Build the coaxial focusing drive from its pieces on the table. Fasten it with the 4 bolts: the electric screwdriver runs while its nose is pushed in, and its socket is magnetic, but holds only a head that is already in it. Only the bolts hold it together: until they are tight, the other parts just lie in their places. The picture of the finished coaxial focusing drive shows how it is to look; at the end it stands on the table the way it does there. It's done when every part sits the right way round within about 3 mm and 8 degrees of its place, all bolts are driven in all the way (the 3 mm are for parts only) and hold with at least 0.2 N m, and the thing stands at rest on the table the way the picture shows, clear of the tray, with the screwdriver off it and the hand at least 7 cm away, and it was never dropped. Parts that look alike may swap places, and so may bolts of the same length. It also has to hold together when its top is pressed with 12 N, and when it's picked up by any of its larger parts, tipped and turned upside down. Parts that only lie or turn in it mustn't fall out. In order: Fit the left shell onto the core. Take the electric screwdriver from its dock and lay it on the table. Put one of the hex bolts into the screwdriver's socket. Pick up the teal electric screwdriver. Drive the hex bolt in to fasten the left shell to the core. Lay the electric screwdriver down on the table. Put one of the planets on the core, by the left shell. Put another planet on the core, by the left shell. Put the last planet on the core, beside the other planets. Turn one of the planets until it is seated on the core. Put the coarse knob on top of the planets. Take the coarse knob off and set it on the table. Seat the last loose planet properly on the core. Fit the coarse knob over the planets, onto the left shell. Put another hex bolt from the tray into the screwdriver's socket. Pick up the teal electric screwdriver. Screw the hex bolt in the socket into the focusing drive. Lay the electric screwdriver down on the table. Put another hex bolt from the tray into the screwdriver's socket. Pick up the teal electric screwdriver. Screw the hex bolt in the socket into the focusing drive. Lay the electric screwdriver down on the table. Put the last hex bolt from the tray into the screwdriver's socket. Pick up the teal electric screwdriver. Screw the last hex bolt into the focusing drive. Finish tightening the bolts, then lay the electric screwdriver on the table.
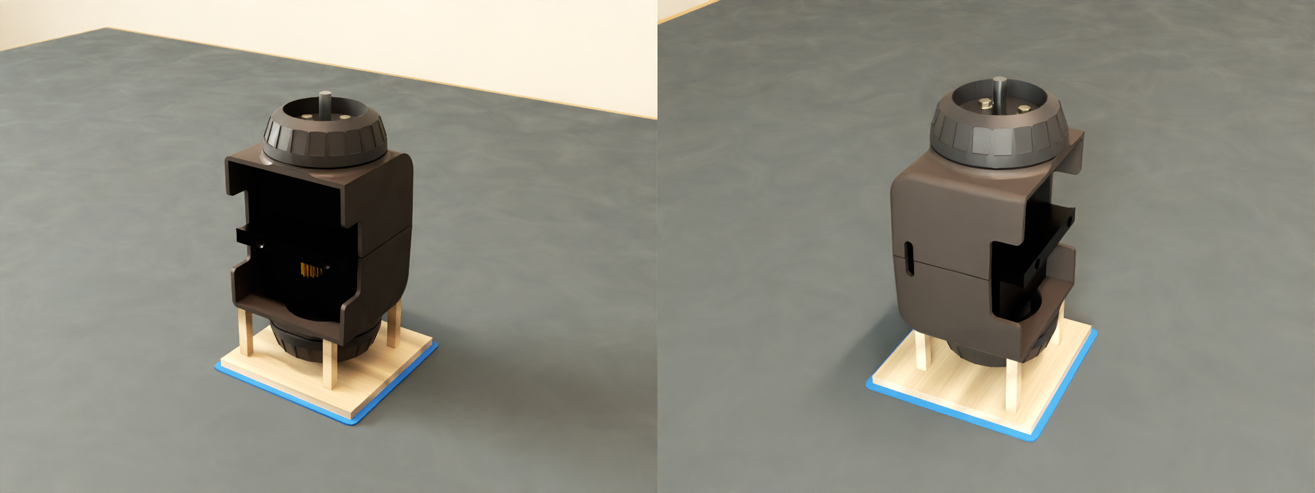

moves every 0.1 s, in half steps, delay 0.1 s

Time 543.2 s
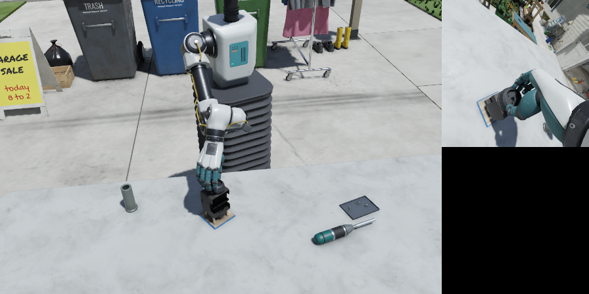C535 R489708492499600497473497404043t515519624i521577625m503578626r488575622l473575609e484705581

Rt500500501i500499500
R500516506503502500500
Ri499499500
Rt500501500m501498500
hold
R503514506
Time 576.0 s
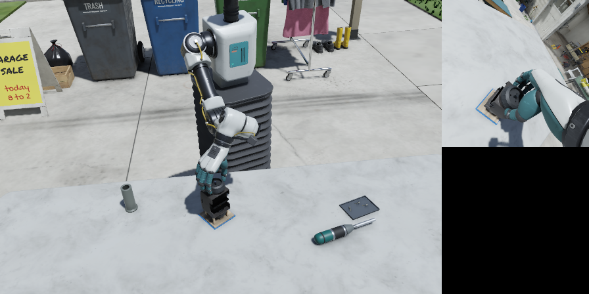C535 R489711492498600499434498425059t515510624i521583625m504584625r488577622l472579609e491702580

R503494503t500497500m500503500r500510500l501508500
R503492503l501504500
Rl500502500
R500492503
hold
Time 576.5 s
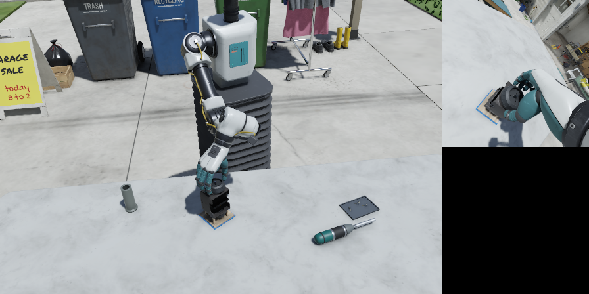C535 R489711492498600499434498425066t515506624i521587625m503587625r488588622l473589609e492701580

hold
R501496501
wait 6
Rt500506500i500494500m501495500r500490500l500491500
hold
Rt500506500i500495500m500495500r500495500l500496499
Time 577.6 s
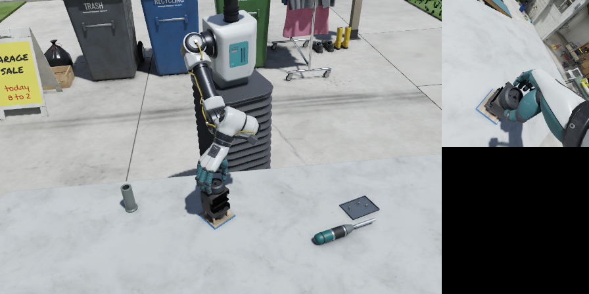C535 R489711492498600499434498425061t515509624i521584625m504585625r488583622l473583610e492701580

Rt500500501i499500500m500499500r500498500l500499499
Rt500504500i500498500
Rt500509500i500495500m500498500
Rr500499500
Rm500497500r500498500l500499500
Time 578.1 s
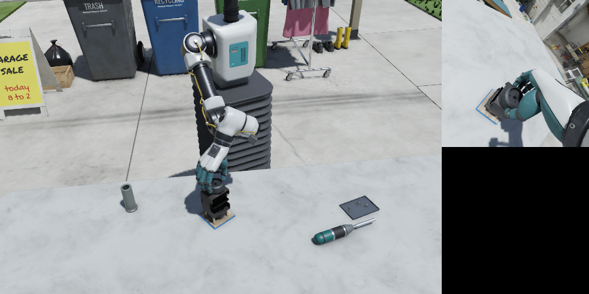C535 R489710492498600499434498425057t515511625i521582625m504583625r488578622l473580609e492701580

Ri500495500
Rt501508499m500496499
hold
hold
Rm500497500
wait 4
Rt500508500
hold
R500496503500494500500
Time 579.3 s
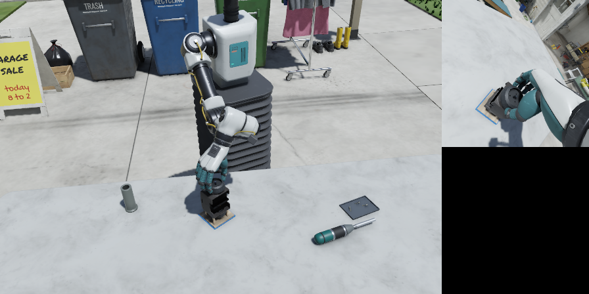C535 R489710492498600499434498425056t515511624i522582626m504583625r488577622l473579609e492701580

R500496503500490500500
R501498504500486500500
R501498504500484500500
R501498504500484500500t500508499i499494499m500496499r500498500l500498500
R501498501500484500500
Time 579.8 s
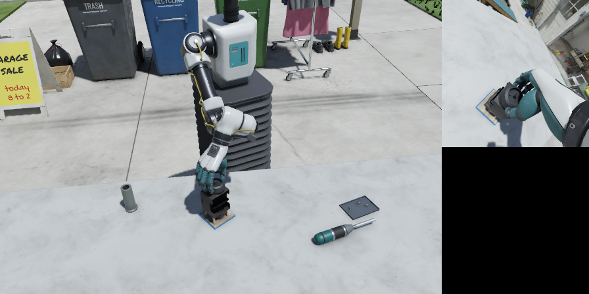C535 R489710492498600499442498419054t515513625i522581626m504582625r488577622l473579609e491702580

R501498501500484500500
R503498503500484500500m500497500
R501496504500484500500i500495500
R501496504500484500500
hold
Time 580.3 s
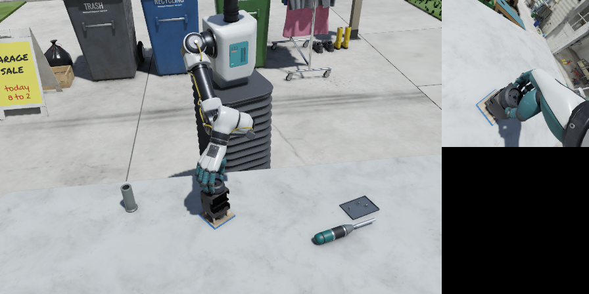C535 R489710492498600499453498412053t515513624i521581625m504582625r488575622l473577609e489704581

R503496503500494500500
R503496503500500500500
hold
R500494503t500507499i500494499m500496499r500499500l500499500
R500492503500502500500
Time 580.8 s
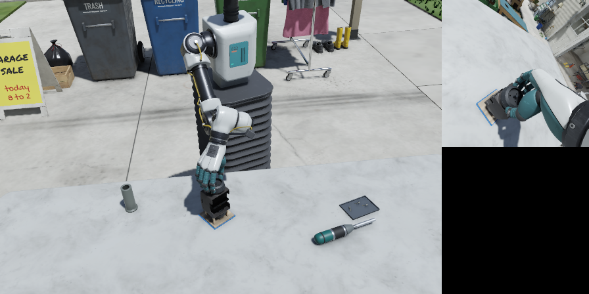C535 R489710492498600499456499410051t515515624i521580625m504581625r488575622l473577609e488704581

R500490503
R501488501
R501488504t500508500
R501488504
R501488504i499495500
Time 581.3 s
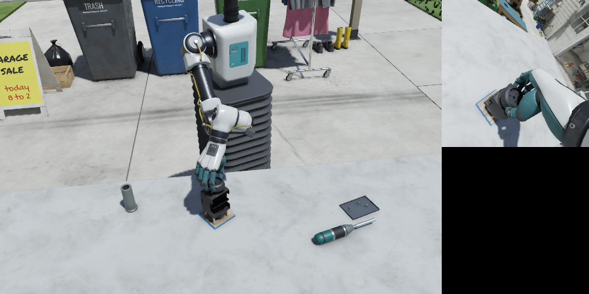C535 R489709492498600499455499411051t515515624i521580625m504581625r488574622l473576609e488704581

R501488501i499494500
R501488501
R500488503
R501488504
R500488503
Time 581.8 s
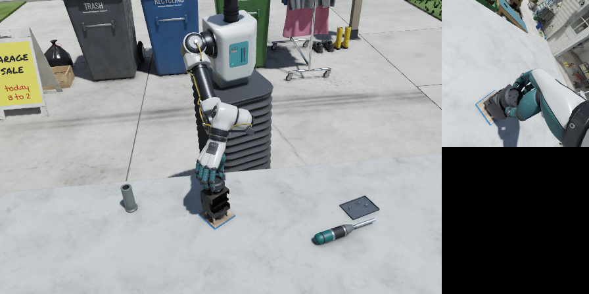C535 R489707492498600500455499411051t515515625i521579625m503581625r488574622l473576609e488703580

R501488501
R501486501
R501484501m501497500
R503482503
R500480503
